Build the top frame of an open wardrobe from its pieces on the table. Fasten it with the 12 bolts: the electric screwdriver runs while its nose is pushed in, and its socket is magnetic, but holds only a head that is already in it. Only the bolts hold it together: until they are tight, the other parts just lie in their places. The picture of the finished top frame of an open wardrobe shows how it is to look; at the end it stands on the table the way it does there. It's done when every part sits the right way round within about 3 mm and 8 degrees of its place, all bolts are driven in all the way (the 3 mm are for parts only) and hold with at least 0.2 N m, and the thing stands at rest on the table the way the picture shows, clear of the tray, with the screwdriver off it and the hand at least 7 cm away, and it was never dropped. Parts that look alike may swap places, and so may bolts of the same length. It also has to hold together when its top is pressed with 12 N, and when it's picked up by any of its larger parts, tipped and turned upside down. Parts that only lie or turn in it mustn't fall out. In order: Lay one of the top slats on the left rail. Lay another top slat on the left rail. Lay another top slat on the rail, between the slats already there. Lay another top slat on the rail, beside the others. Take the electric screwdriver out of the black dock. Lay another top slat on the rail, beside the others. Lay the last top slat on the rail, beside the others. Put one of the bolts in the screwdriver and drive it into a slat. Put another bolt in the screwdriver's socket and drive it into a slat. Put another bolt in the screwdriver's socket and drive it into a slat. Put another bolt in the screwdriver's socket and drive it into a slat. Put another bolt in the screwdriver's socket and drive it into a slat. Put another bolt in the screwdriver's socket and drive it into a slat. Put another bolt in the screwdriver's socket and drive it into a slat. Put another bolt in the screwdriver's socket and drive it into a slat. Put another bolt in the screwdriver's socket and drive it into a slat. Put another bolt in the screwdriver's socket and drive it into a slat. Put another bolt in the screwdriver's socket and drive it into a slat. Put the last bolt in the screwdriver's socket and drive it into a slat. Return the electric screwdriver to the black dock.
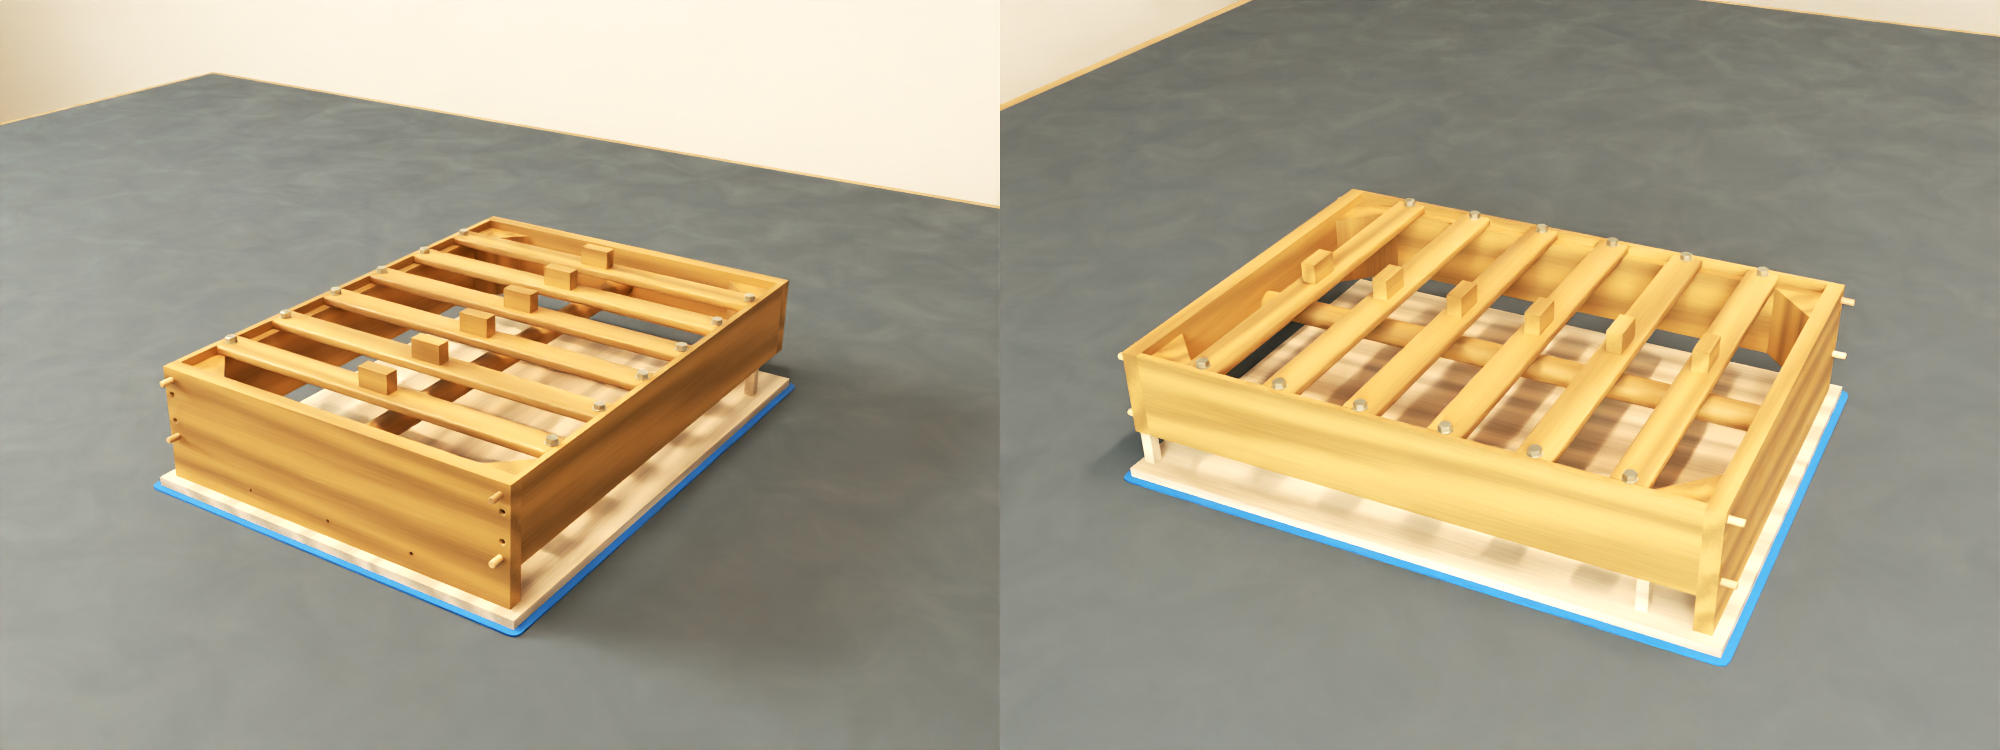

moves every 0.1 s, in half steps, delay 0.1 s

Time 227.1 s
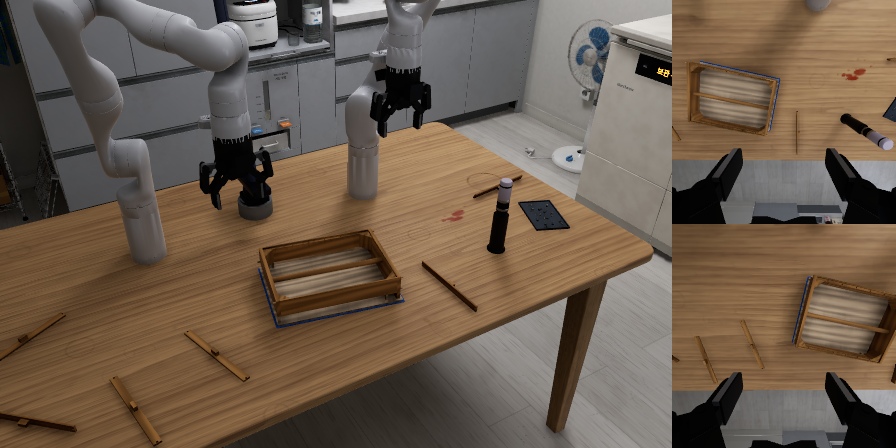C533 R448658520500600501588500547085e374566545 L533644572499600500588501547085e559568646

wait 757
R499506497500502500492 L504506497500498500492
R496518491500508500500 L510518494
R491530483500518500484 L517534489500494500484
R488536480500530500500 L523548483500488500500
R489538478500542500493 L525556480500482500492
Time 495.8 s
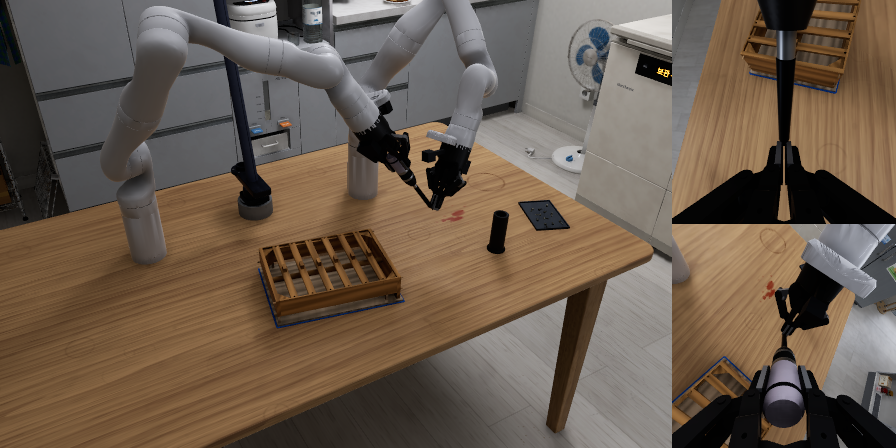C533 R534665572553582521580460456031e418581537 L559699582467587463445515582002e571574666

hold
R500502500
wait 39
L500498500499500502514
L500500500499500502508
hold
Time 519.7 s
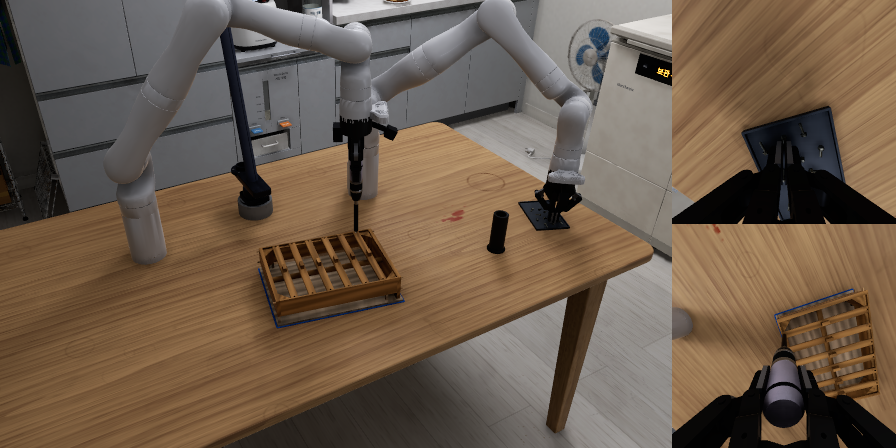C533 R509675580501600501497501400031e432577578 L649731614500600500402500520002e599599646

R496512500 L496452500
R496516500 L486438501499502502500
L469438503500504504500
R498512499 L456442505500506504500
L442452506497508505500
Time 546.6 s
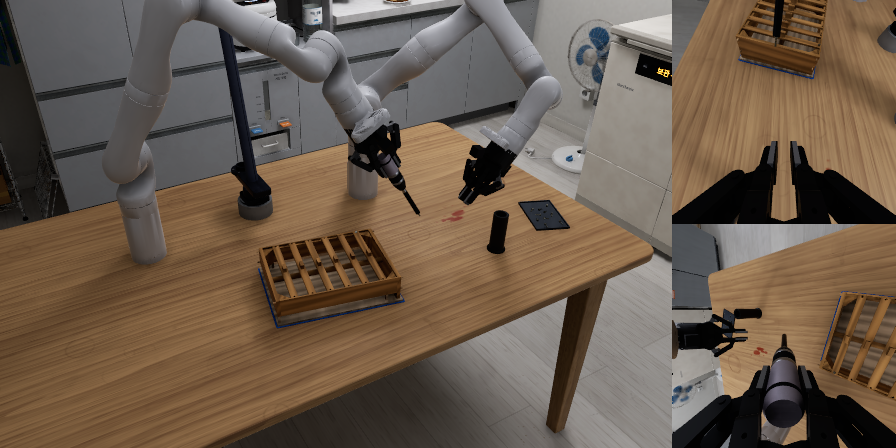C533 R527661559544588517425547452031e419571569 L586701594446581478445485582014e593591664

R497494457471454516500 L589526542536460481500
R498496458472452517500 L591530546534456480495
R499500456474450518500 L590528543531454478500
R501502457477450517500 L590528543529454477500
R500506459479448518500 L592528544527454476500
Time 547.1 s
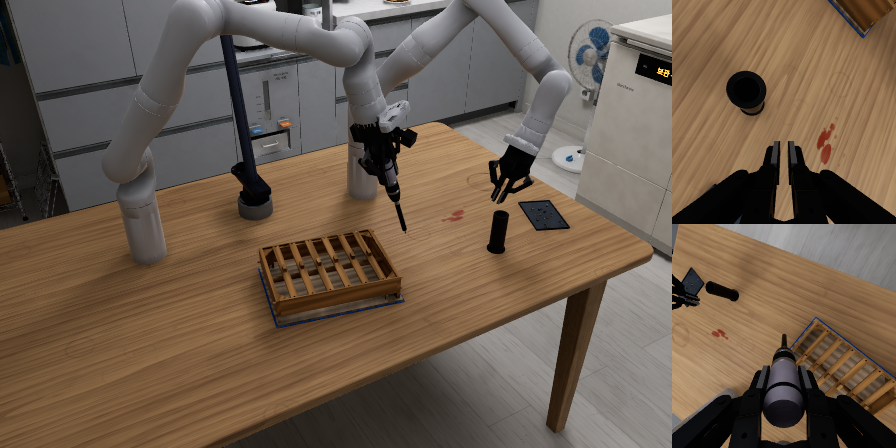C533 R526660547524597510450521416031e432580564 L610709606468594487415478548008e588586658

R500508459482448520500 L592530544525454475500
R499512456484450521500 L590534543521452475500
R498518458487454520500 L588538540519452474500
R496524459491462516500 L578546537515458477500
R491530458493472512500 L561550527512466479500
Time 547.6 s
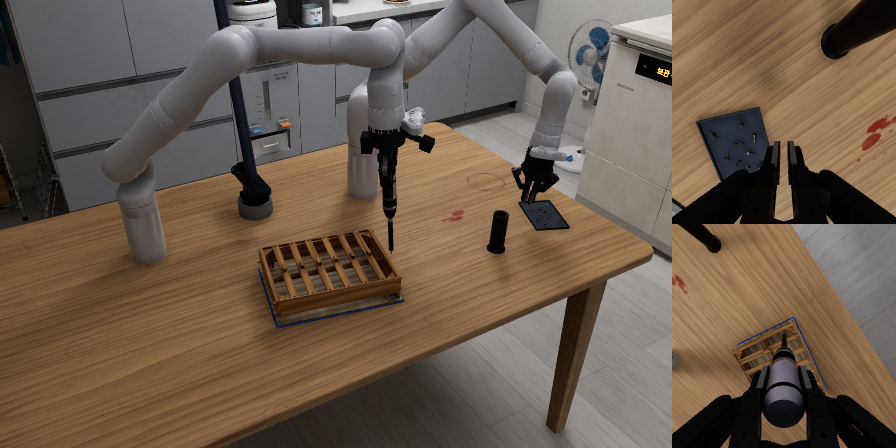C533 R525663536505600503489503401031e448595558 L633718617491600497400492505008e588587650

R489532466496484507500 L542546519507474483500
R492532482498492503500 L523538508504484489500
R495526493 L510530503
R497520496 L503522499
R498512499 L500516500
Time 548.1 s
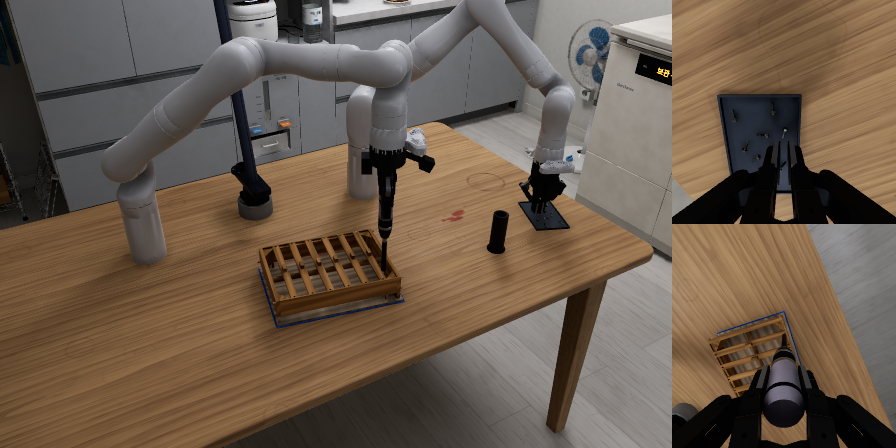C533 R523671531501600501497501400031e449597556 L640727620500600500400500491008e591591646

R500508500 L498512499
hold
R500500500
L500500500
hold
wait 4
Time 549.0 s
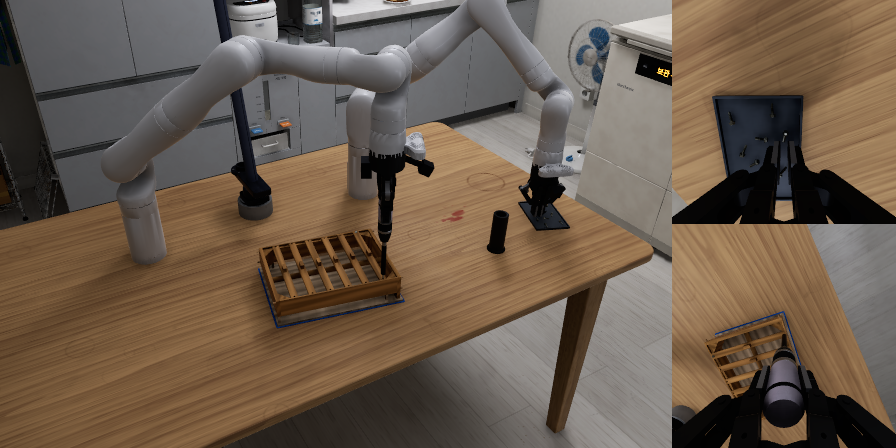C533 R523673531501600501497501400031e449597556 L639729620500600500400500491008e592591645

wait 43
L500502500
L498508499
R500500500 L498514499
R500502500 L498514499
R500504500 L501508498
L500504500
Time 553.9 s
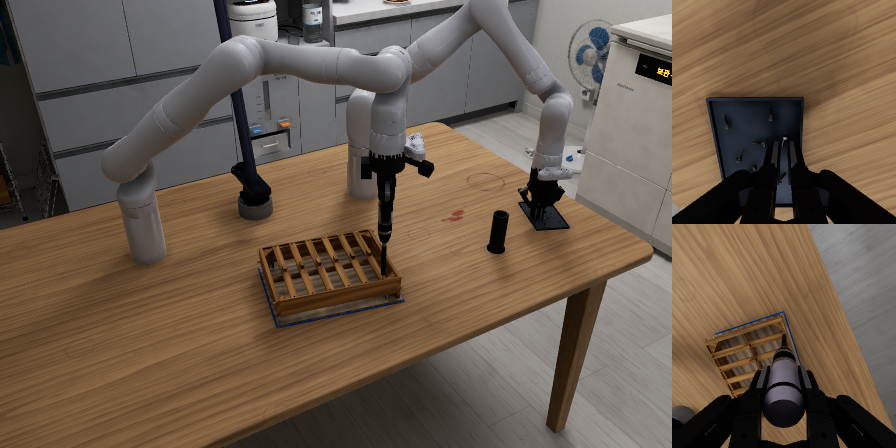C533 R523674531501600501497501400031e449597556 L639731620500600500400500491008e593593645

R500502500
hold
hold
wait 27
R500500500 L500502500500500500495
R500502500
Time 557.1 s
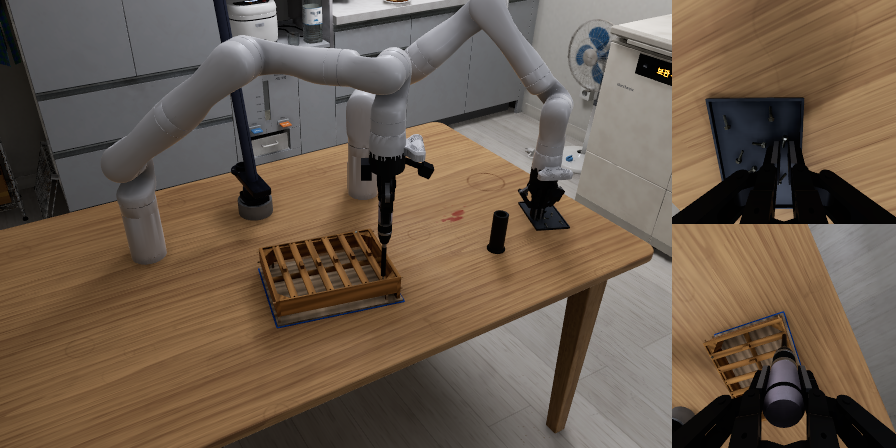C533 R523674531501600501497501400031e449597556 L639731620500600500400500491007e593593645

R500504500
R500504500
R500504500
R500502500
R500502500
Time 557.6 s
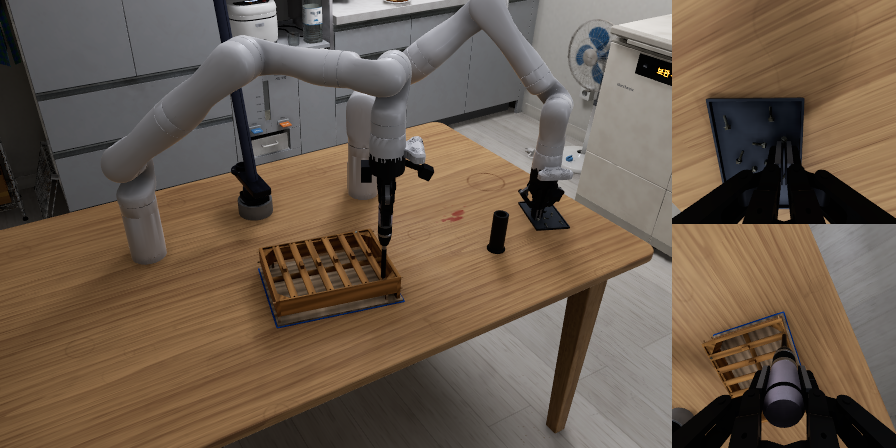C533 R523675531501600501497501400031e449597556 L639731620500600500400500491002e593593645

hold
hold
hold
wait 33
R500504500 L500492500
R500510500 L500478500
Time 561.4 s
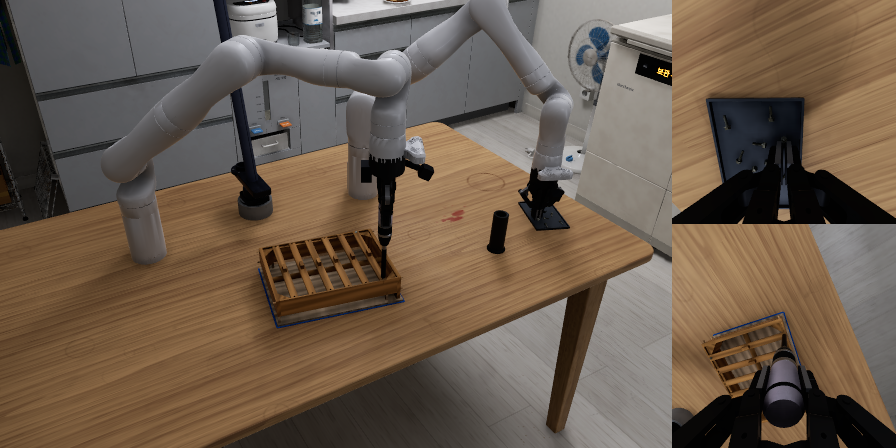C533 R523675531501600501497501400031e448597556 L639731620500600500400500491002e593592645

R497514501 L497456496
R497516501 L490442494499502502500
L476440489498506503500
L465444485499508506500
L455452477498512508500
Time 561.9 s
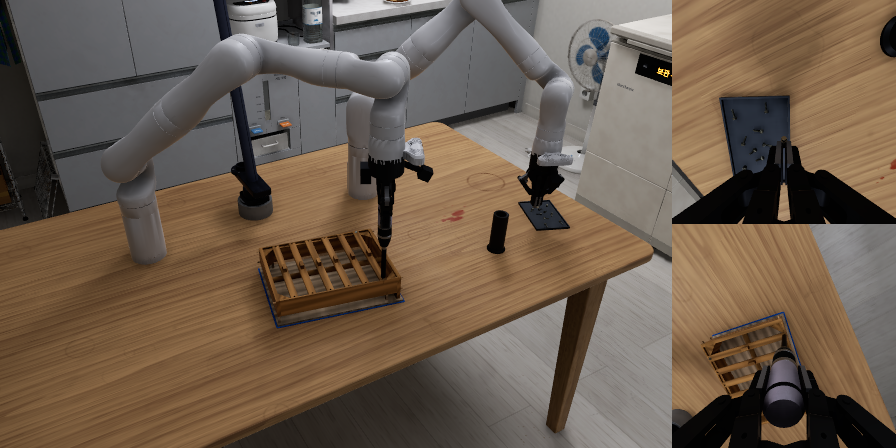C533 R523676531501600501497501400031e448596556 L636719618499600499400499494002e587586647

R498514499 L448460474497518510500
L444468473494522510500
L443472471492524514500
L440476471491528516500
L439478470488532518500
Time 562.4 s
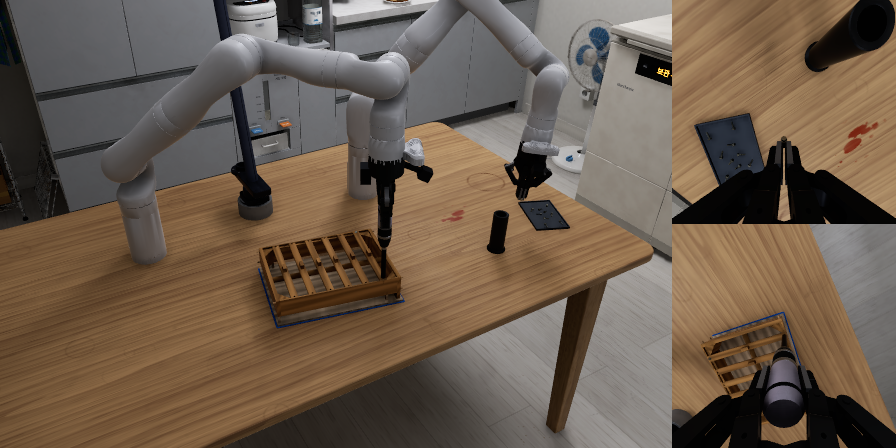C533 R523676531501600501497501400031e448596556 L620709610487599495402488516002e580580650

R499514502 L437482469485536519500
L437486469482538520500
L435488469479540521500
L439486470479540521500
L439484470477540521500
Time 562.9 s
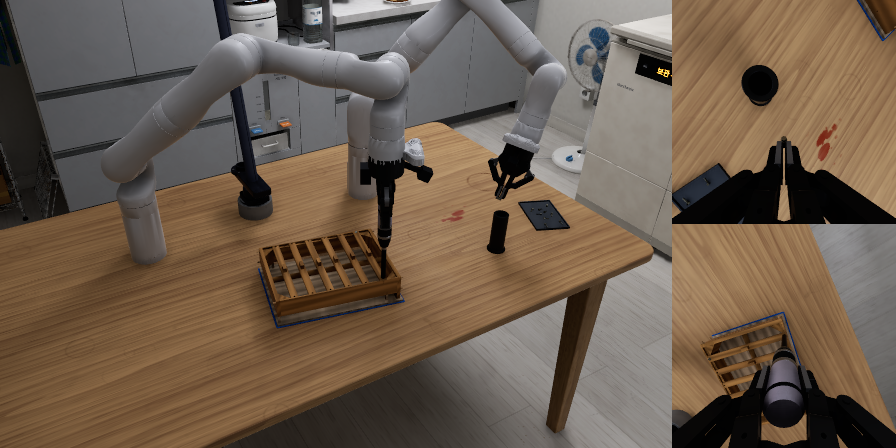C533 R523676531502600500497500400031e448596556 L603704602468594487417479551002e583582656

L437484469473540519500
L439484470472538517500
L437484469472536517500
L436486471475532516500
L437486469476528514500
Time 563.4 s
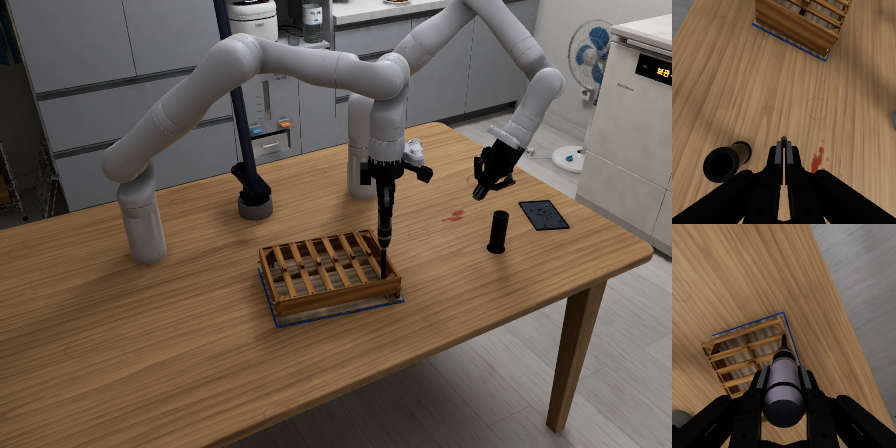C533 R523677531502600500497501400031e448596556 L586700594449584480443484580002e589587662

R498514499 L438486468477524512500
L439488470478520511500
L436492471481516510500
L439496470484514507500
R499512502 L442502472488510505500
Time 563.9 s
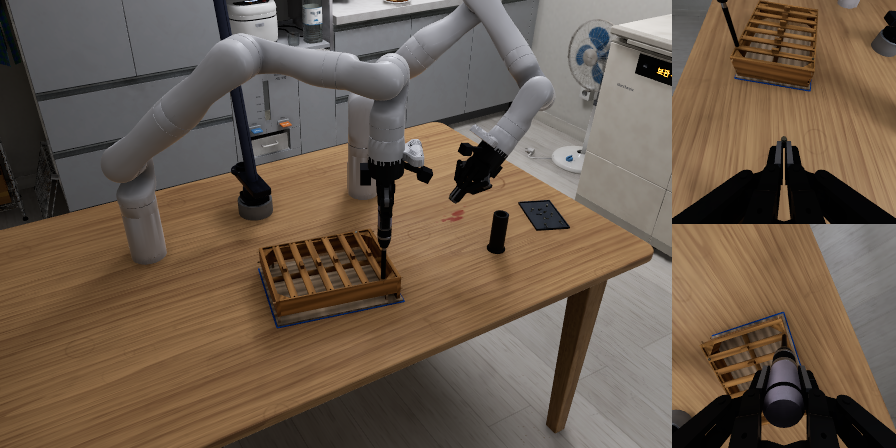C533 R523677531502600501497501400031e448596556 L569697586438575476459496591002e593591663

L451504477489508503500
L466508483
L476510489497502501500
L483508493
R498514499 L490508497
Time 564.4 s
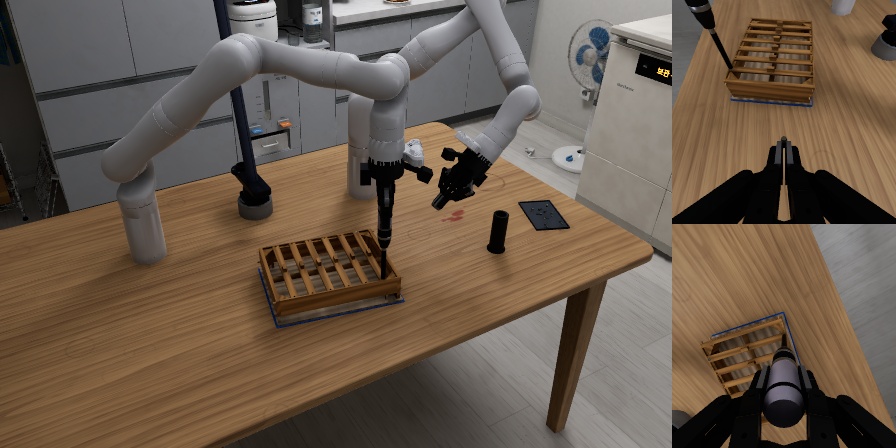C533 R523677531502600500497500400031e448596556 L560699582436572475463500593002e594592661

hold
hold
L500500500
hold
hold
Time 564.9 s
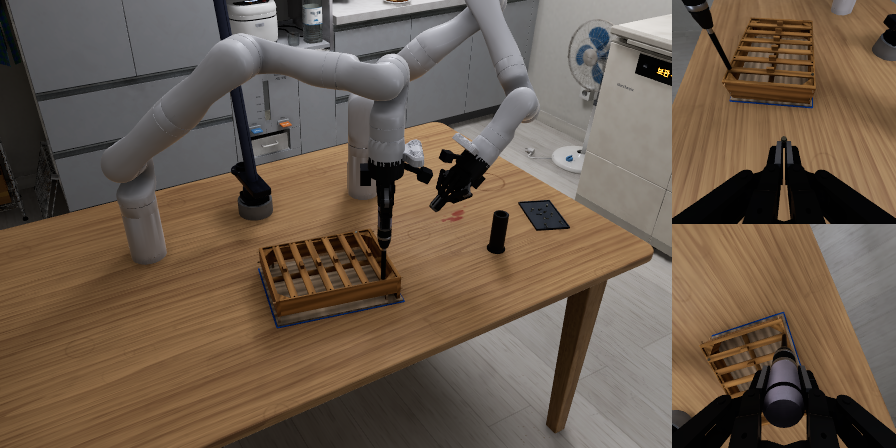C533 R523677531502600501497501400031e448596556 L560699581436572475463500593002e594592661

hold
hold
hold
hold
R498512499
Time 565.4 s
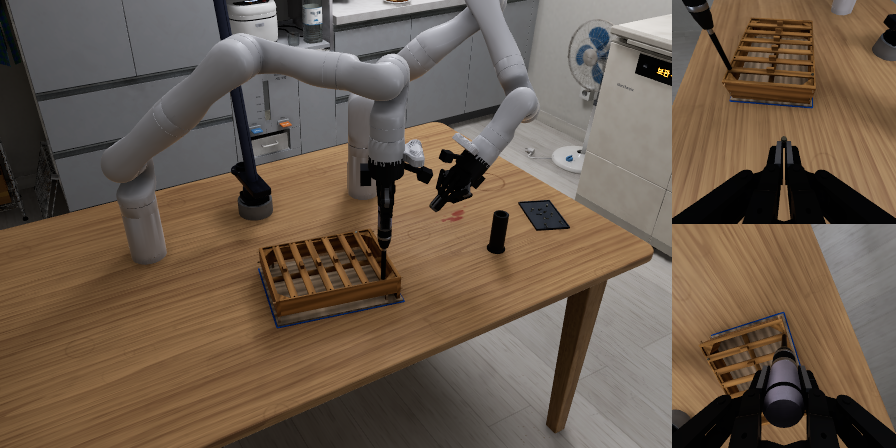C533 R523677531502600500498500400031e448596556 L560699581436572475463500593002e594592661

hold
hold
hold
hold
hold
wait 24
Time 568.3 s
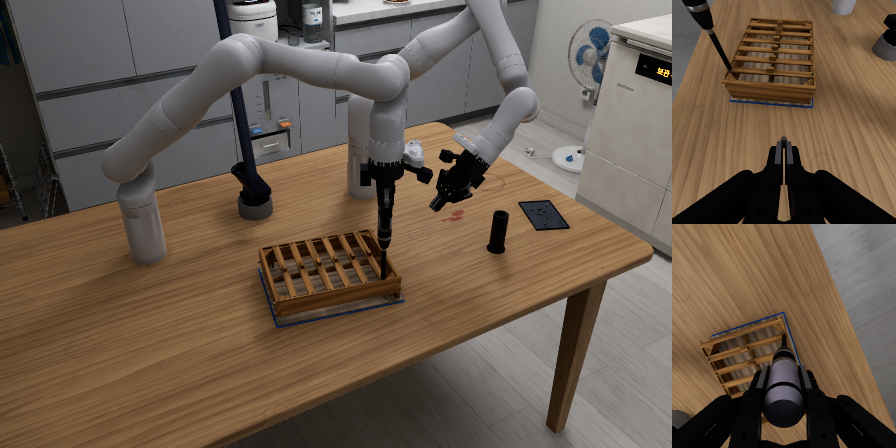C533 R523677531502600501497501400031e448596556 L560699581436572475463500593002e594592661

hold
hold
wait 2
R497502501
R497486501
R501466510
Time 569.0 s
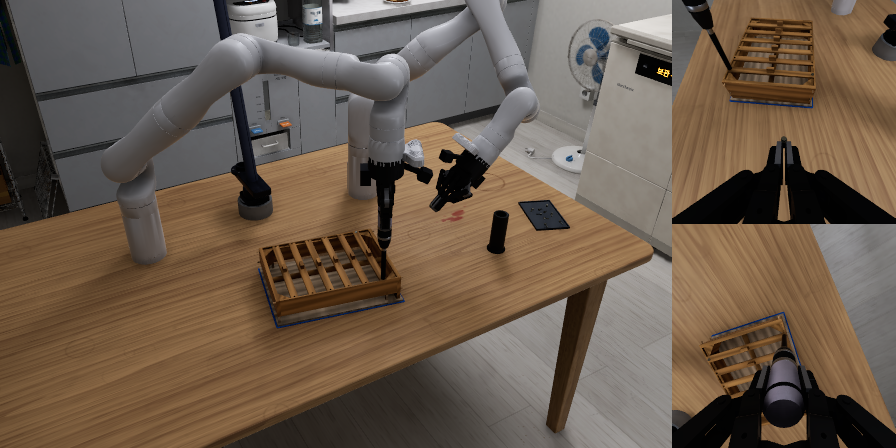C533 R523676531502600500497501400031e448596556 L560699581436572475463500593002e594592661

R508444523503500499500
R515428543504500493500
R516436553505500487500
R514450561507498479500
R506456558510498474500
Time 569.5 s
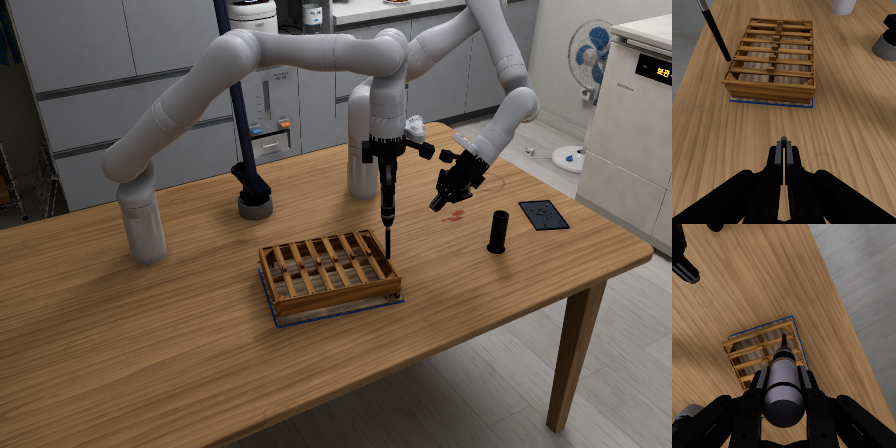C533 R526664541508600504497504400031e443590560 L560699581436572475463500593002e594592661

R500464557512500470500e414420528
R497468558514502467500
R500472562514500467500
R503476561513500468500
R511478563510500474500
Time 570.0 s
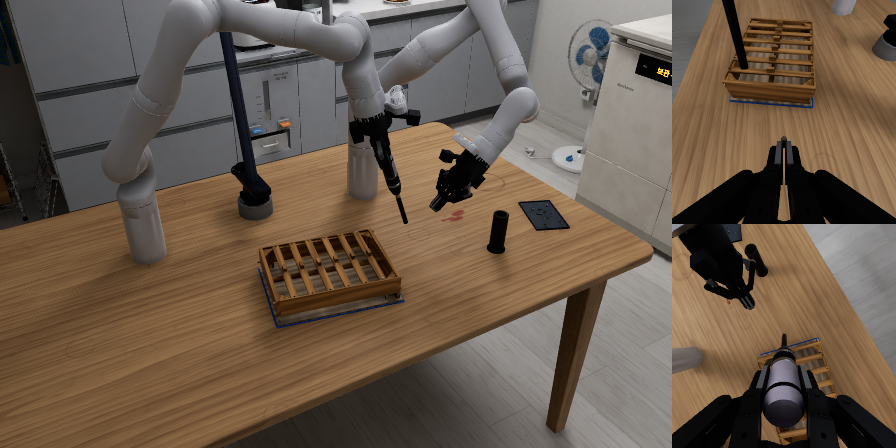C533 R526656556534593514500515401031e422573565 L560699581436572475463500593002e594592661

R518478563507500479500
R522484556505500487500
R521494541504500493500
R517500523
R512506511
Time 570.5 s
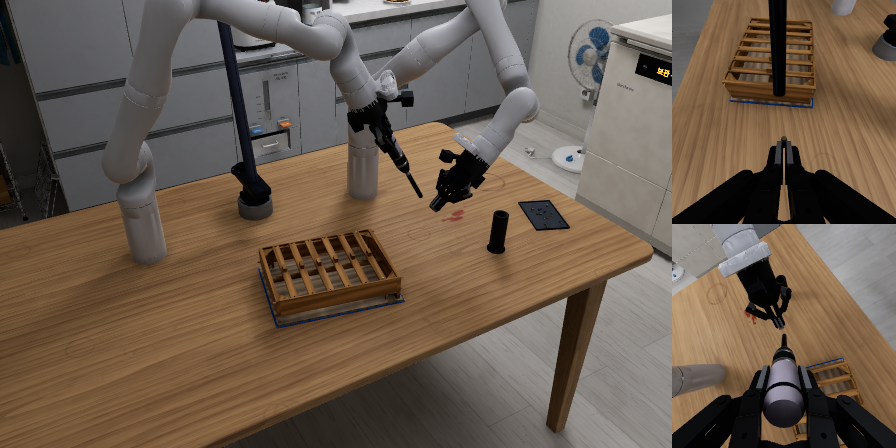C533 R531653570546586519502520402031e418571568 L560699581436572475463500593002e594592661

R507506504
R502504501
hold
hold
hold
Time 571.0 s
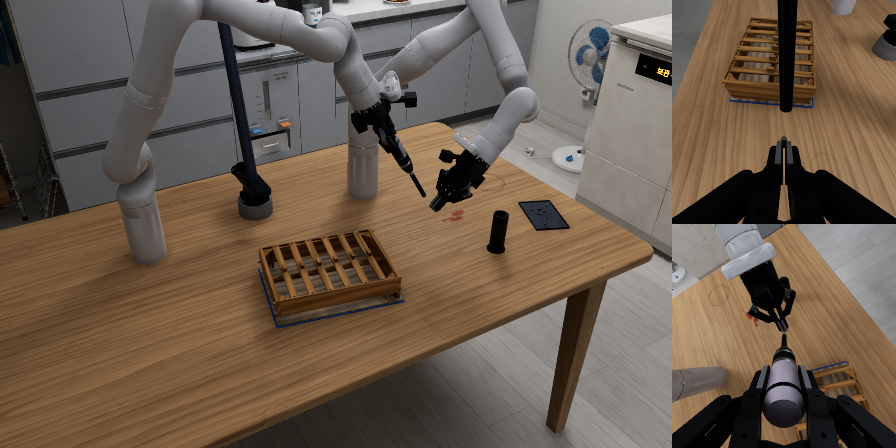C533 R532655571547586519502521402031e419571568 L560699581436572475463500593002e594592661

hold
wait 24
R502504501
R508512502
R514522503
R518526505
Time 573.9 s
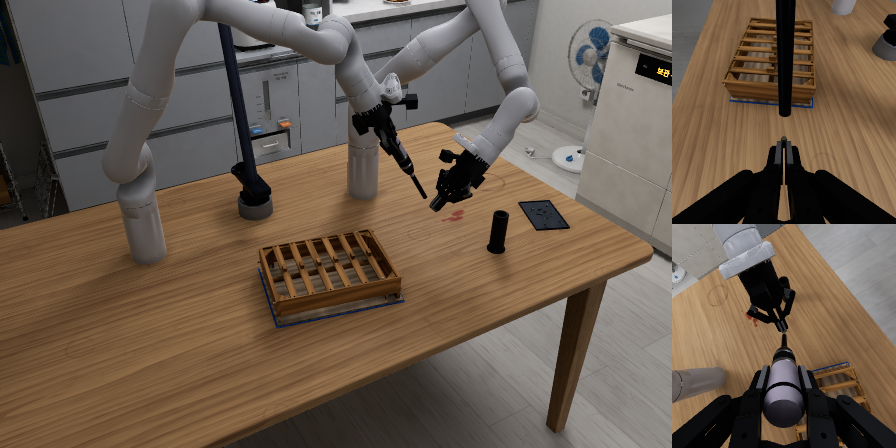C533 R534657571546586519502521402031e421572568 L560699581436572475463500593002e594592661

R513522505
R507518504
R506510501
R504504500
R503504502
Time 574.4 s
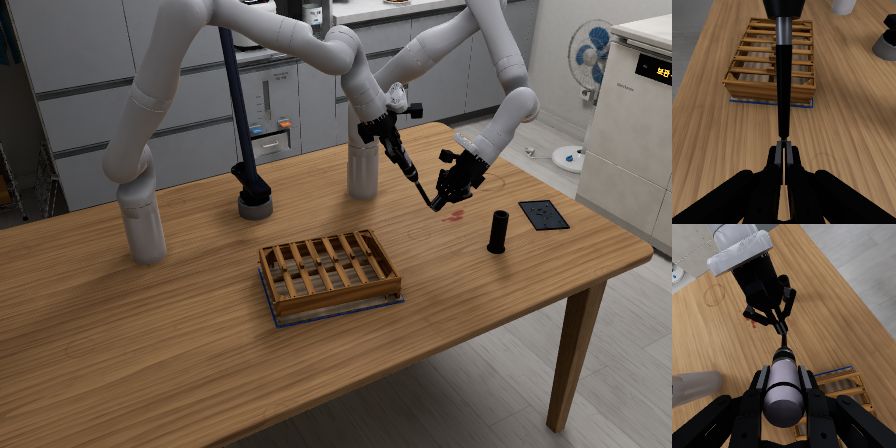C533 R536662572547586519502521402031e424574568 L560699581436572475463500593002e594592661

R503504502
R503504502502504501500
R502504501506510501500
R501504503510520503500
R501502503513528505500
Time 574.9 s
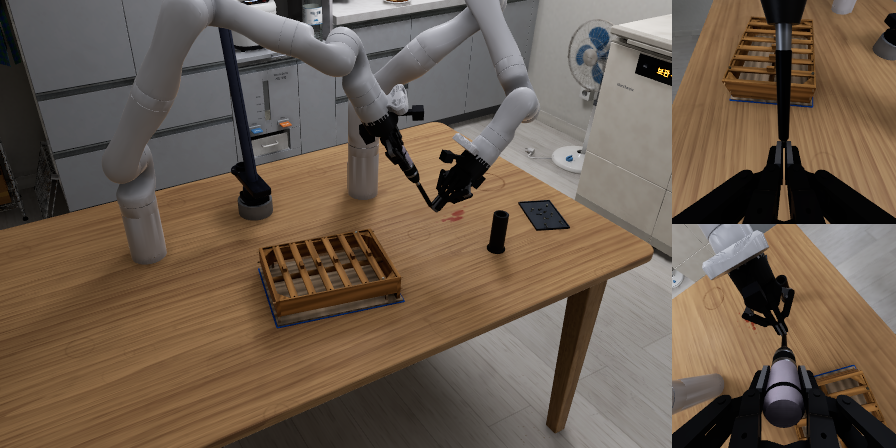C533 R537662572547586519494525403031e424574569 L560700581436573475463500593002e594592661

R501502503517532507500
R502502501519534506500
R501502503519534506500
R501502503517534507500e504500521
R501502503517534507500
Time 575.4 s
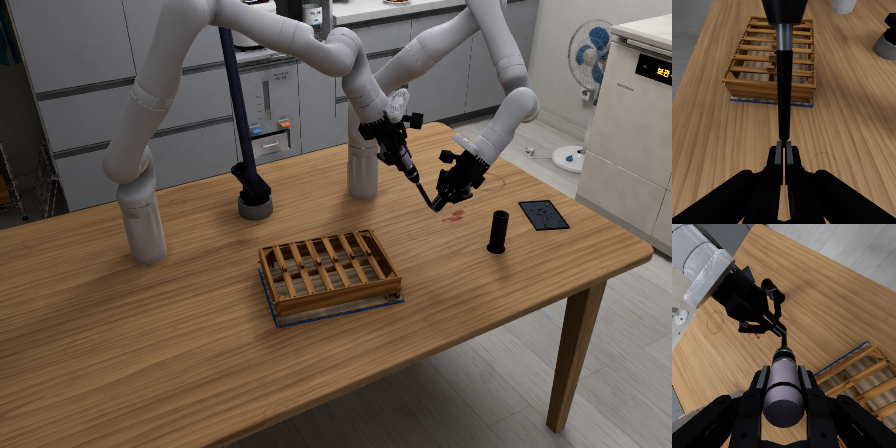C533 R537662573547586519464538415031e425574572 L560700581436573475463500593002e594592661

R501502503517534507500
R501502503518534508500
R501502503518534508500
R502502501518534508500
R501504503517534507500
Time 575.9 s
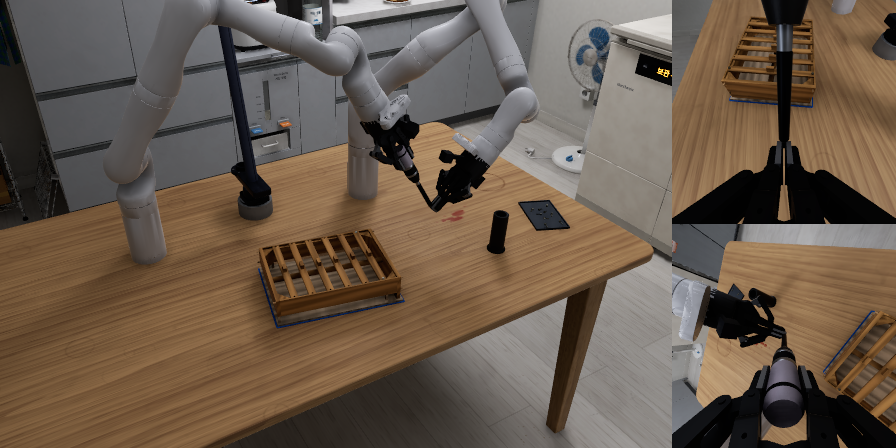C533 R537662573547586518437547438031e426574575 L560699581436573475463500593002e594592661

R501504503517534507500
R502504501517534507500
R501504498518534508500
R502504501518534508500
R501504503513524505500
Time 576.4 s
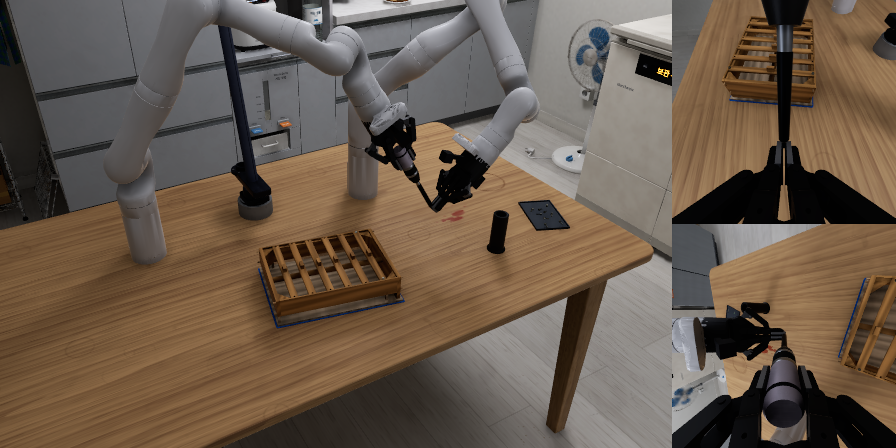C533 R537662573547587518419550469031e426574577 L560700581436573475463500593002e594592661

R502504501505512503500
R502504501502502501500
R502504501
hold
hold
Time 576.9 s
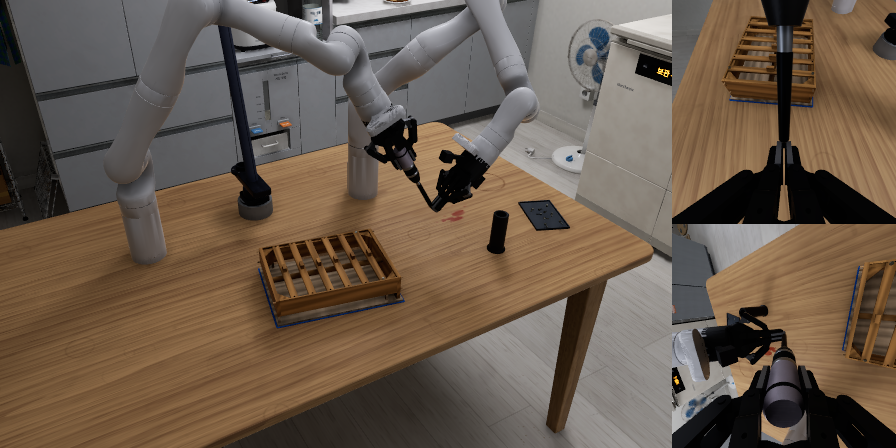C533 R537662573547587517417550474031e426574578 L560700581436573475463500593002e594592661

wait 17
R500502500
R498496499
R497494498500500500500
hold
hold
R502500501
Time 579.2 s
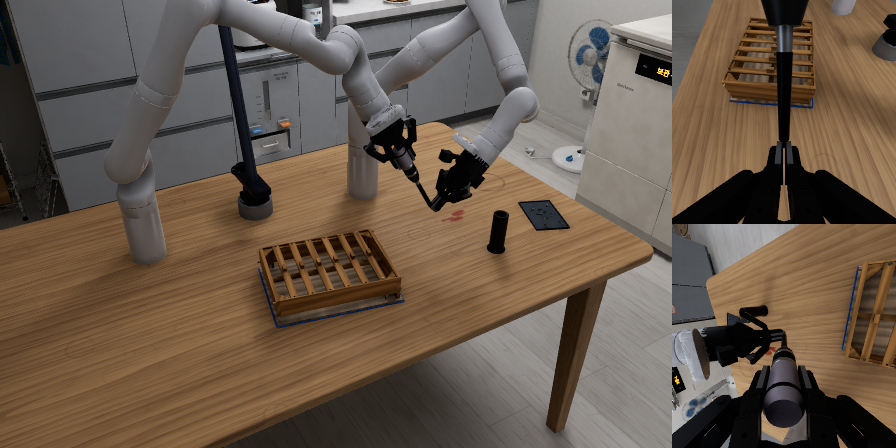C533 R537662573547587518417550474031e426574578 L560699581436572475463500593002e594592661

R502502501498496499500
R502504501494490499500
R500502500490482497500
R500502500487472495500
R500502500483466493500 L500498500
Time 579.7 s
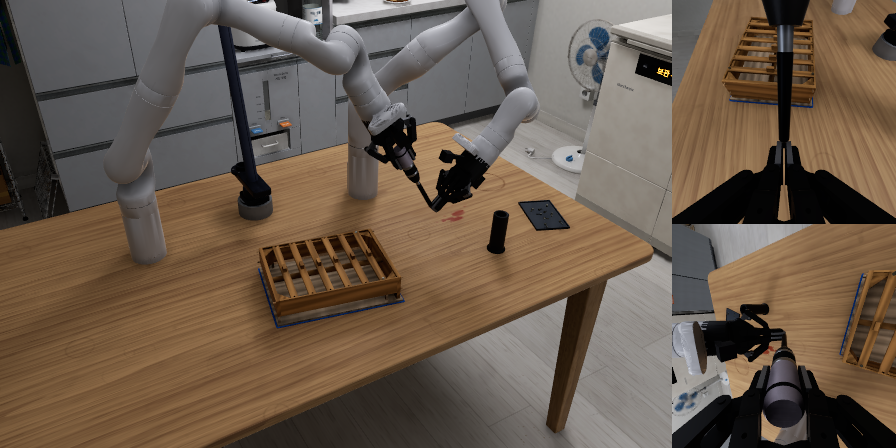C533 R537662573547587518423550460031e426574577 L560699581436573475463500593002e594592661

R502502501482466492500
R501502503481466494500
R500502500482466495500
R501502498483466493500
R500502500483466493500
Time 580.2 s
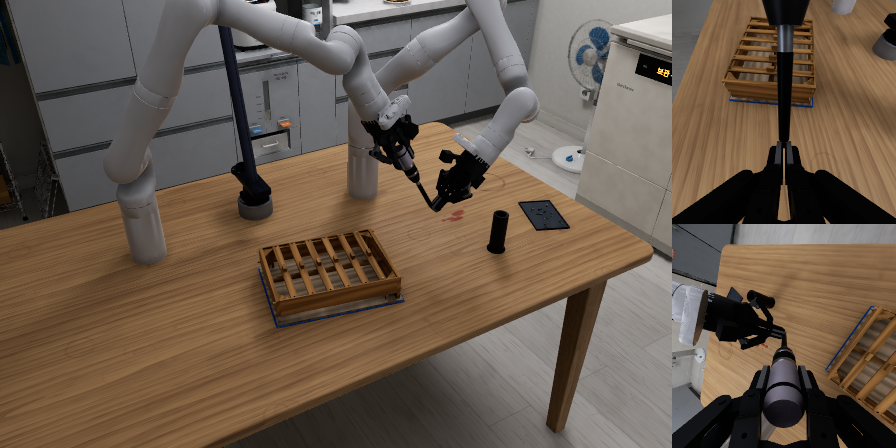C533 R537662573547586518444545431031e425574574 L560700581436573475463500593002e594592661

R500502500482466495500
R500502500483466493500
R500502500483466493500
R500502500482466495500
R502502501482466495500
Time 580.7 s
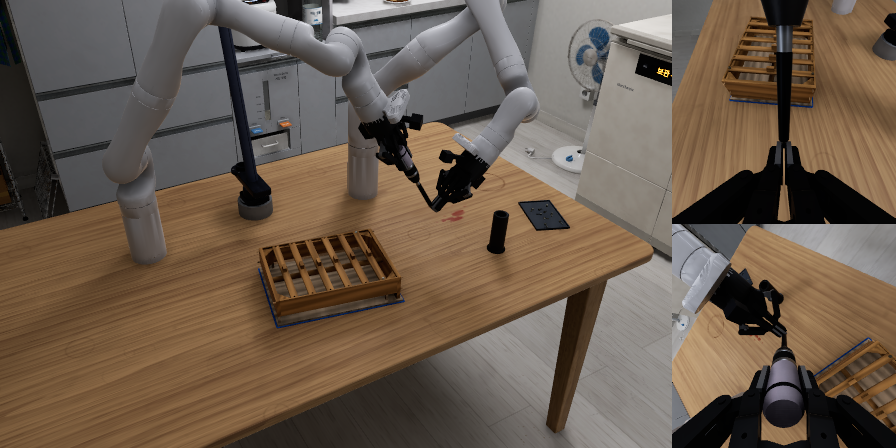C533 R537662573547587518471534411031e425574571 L560699581436573475463500593002e594592661

R502504501483466493500
R500504500483468493500
R502504501482466495500
R502504501487474495500
R502504501495488497500
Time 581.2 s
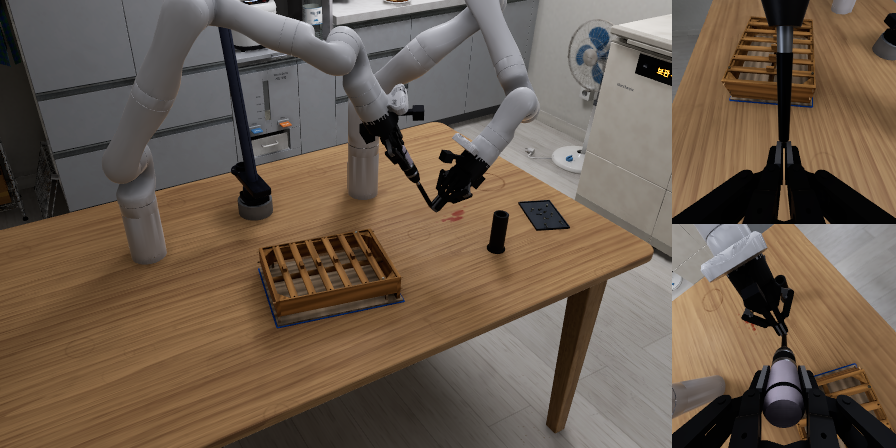C533 R537663573546587519501521402031e425574568 L560699581436573475463500593002e594592661

hold
hold
R502502501500500500500
L500498500499500502500
hold
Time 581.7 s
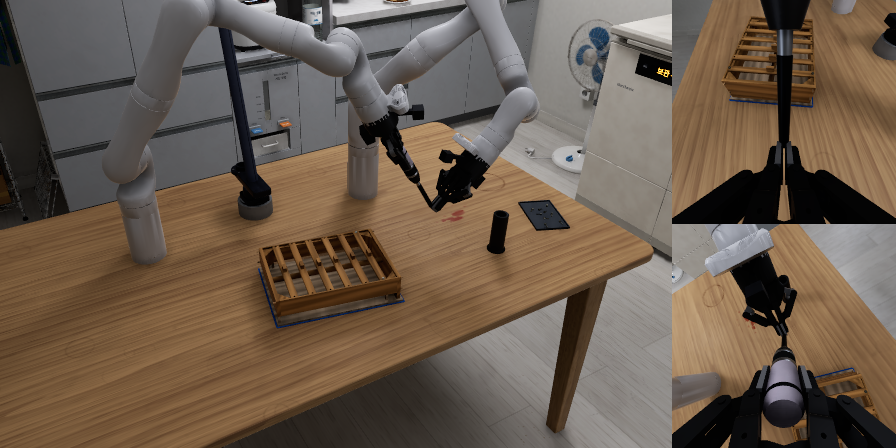C533 R537663573546587519502520402031e425574568 L560699581436573475463500593002e594592661

R500502500
hold
hold
hold
hold
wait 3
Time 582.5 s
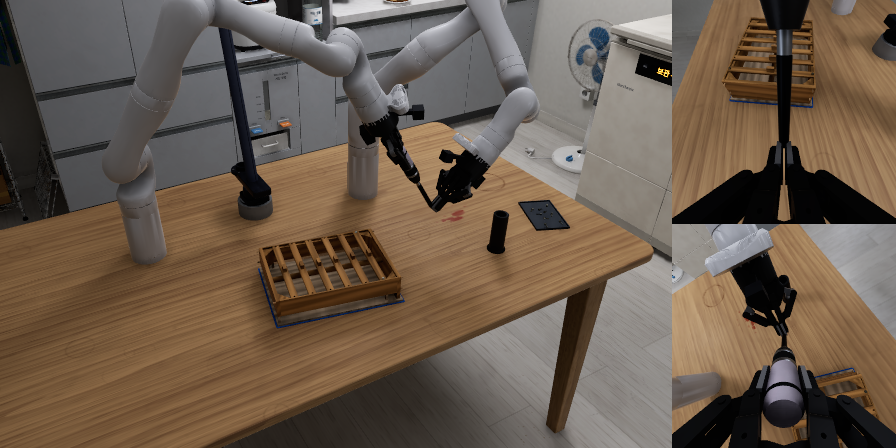C533 R537663573547586519502520402031e425574568 L560699581436572475463500593002e594592661

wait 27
L498500499500500500508
hold
hold
hold
R500492500 L503498502
R492486498 L513492505
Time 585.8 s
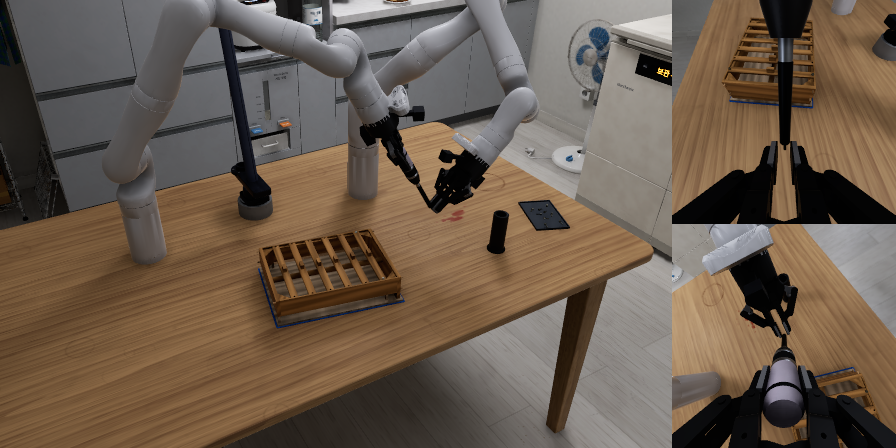C533 R537663573546587519502520402031e425574568 L560699581436572475463500593014e594592661

R482478495 L527484513
R465478492500500500500 L552488526501498498500
R450486495498500503500 L572498540503496499500
R445494499497500505500 L585510549505494496500
R450494500497500510500 L589518554506492494500
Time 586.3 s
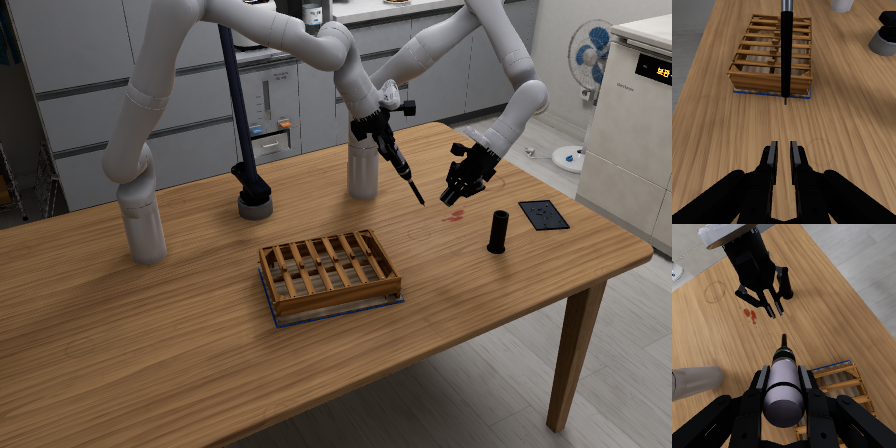C533 R529660572545587518502519402031e417570569 L572697588437573474461499592014e595593667

R453496502497500514500e487492520 L591522555509488491500
R458496506493500517500 L591526555512484491500
R464496512491500520500 L589528554512480486500
R468498512491500525500 L590530557512476486495
R471502511490500526500 L590528557513474484500
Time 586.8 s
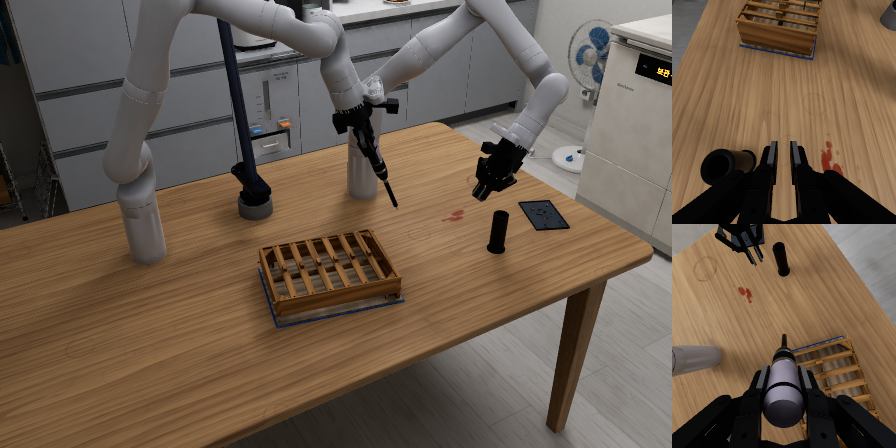C533 R518659573532594513499514401031e417569574 L596704603448581472448496585014e595594674

R472502510489500524500 L589526554511474483500
R474506510489500524500 L589526554511474483500
R472510510491500525500 L589528554509474484500
R467514509493500521500 L589532554508476486500
R464518507493500517500 L586538555507478488500
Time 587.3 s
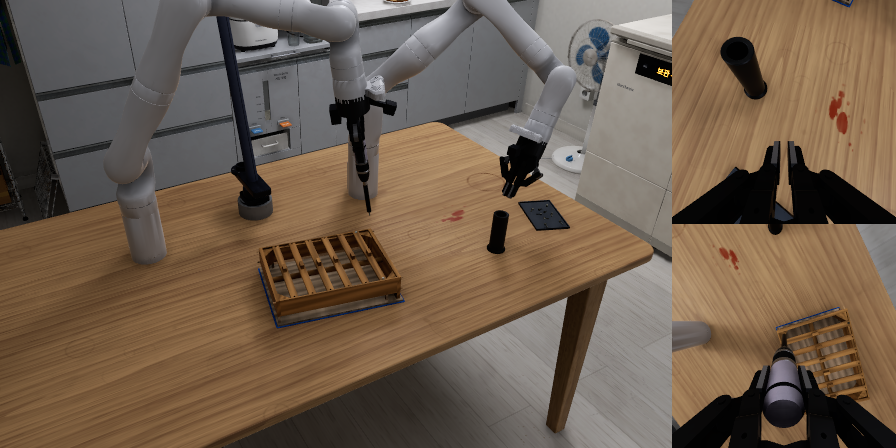C533 R510660576510599505497505400031e424573579 L620711617466589470429496570008e594595678

R460524505495500513500 L578544548506482490500
R459530507497498510500 L566548541502486492500
R465532501499500506500 L545546525501492494500
R475530500 L527540517503494495500
R487526499499500502500 L510532506
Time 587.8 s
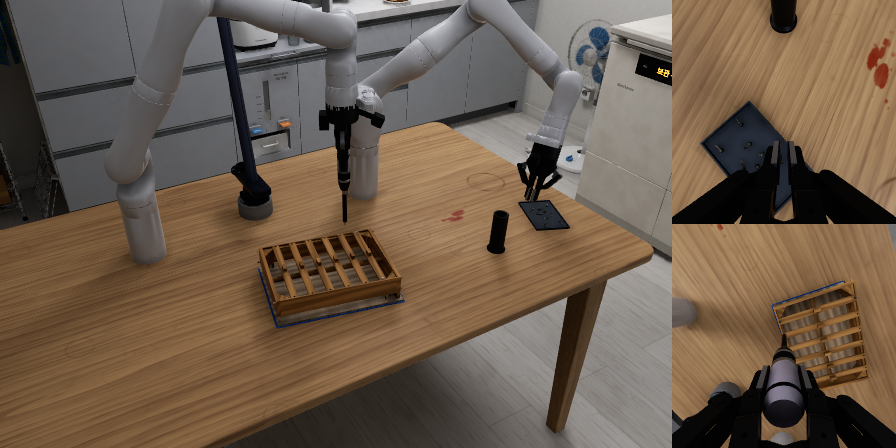C533 R500668577501600501497501400031e423572580 L637723628476592470420499560008e600602682

R496520500 L503522502
R500514500 L500516500
R500510500 L501510498
R500504500
R500500500 L500502500
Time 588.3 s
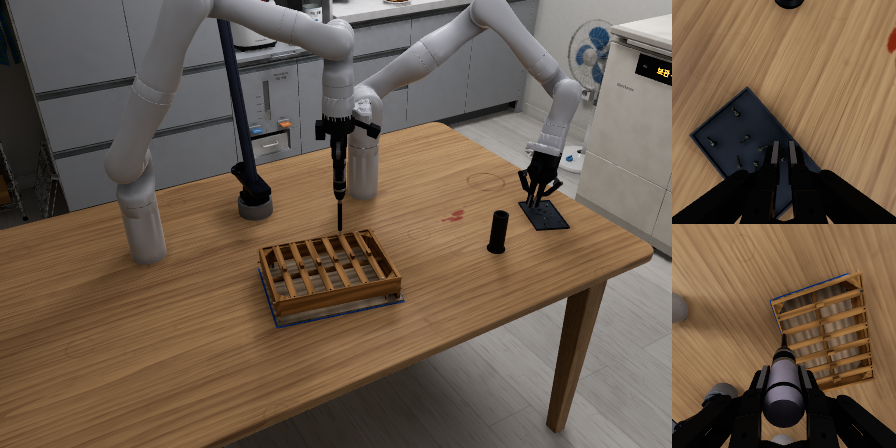C533 R499673577501600501497501400031e423572580 L638728628478593470420500559008e601604682

L500500500
hold
hold
hold
hold
hold
